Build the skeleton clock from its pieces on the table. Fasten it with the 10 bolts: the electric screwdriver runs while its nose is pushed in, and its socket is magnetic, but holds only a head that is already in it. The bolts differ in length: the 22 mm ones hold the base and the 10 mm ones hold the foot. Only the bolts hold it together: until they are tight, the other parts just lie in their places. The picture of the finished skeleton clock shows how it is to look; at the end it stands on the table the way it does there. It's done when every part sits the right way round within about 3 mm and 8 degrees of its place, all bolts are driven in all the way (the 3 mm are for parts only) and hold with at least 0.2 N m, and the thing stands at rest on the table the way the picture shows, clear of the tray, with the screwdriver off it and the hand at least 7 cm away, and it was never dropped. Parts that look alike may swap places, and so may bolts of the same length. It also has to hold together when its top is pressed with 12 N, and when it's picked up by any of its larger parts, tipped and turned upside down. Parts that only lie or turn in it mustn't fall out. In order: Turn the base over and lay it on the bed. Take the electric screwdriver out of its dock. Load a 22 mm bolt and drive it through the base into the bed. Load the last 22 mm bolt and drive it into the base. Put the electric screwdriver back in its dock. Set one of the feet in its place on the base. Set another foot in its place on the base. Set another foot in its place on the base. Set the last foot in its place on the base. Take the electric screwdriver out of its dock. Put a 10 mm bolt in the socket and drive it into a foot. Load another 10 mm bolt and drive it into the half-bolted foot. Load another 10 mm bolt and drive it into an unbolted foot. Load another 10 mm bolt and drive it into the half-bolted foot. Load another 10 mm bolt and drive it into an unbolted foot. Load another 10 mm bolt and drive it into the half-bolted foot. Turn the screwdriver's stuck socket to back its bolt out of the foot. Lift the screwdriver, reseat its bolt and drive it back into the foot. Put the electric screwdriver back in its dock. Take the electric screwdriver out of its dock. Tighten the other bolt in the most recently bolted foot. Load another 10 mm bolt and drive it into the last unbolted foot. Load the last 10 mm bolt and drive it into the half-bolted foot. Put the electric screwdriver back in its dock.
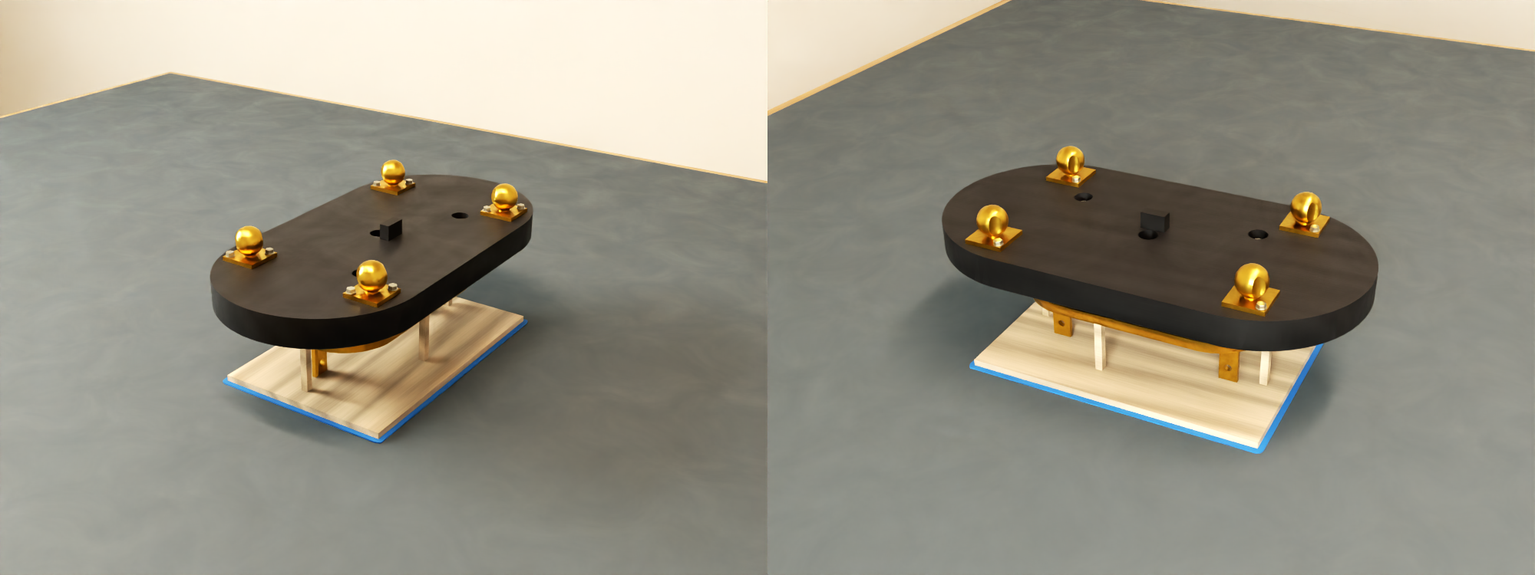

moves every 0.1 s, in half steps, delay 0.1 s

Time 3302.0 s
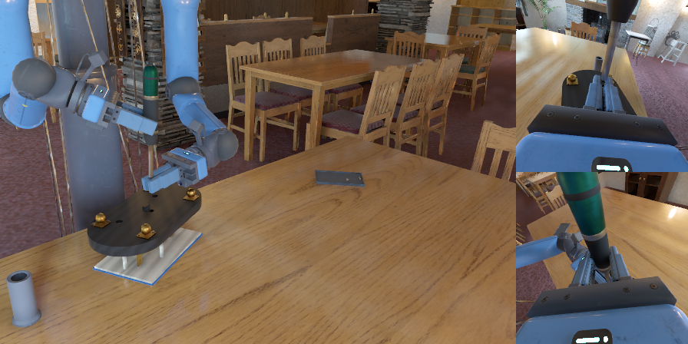C523 R451567480590541515517500401030e359574533 L446599477436515424424499564009e450574592

hold
hold
hold
hold
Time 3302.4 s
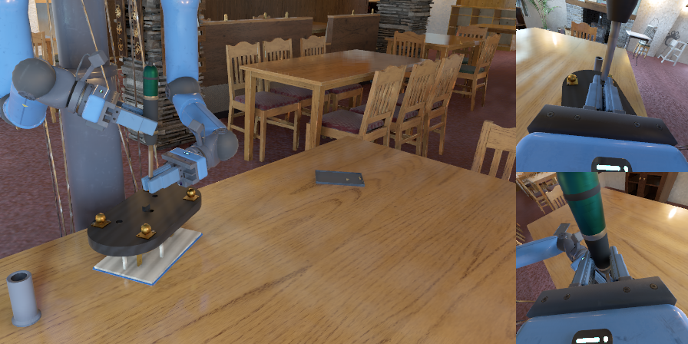C523 R451567480590541515517500401030e359574533 L446599477436515424424499564009e450574592

hold
hold
hold
hold
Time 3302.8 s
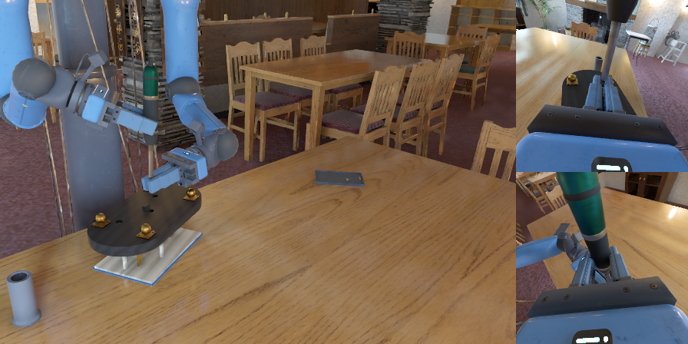C523 R451567480590541515517500401030e359574533 L446599477436515424424499564009e450574592

hold
hold
hold
hold
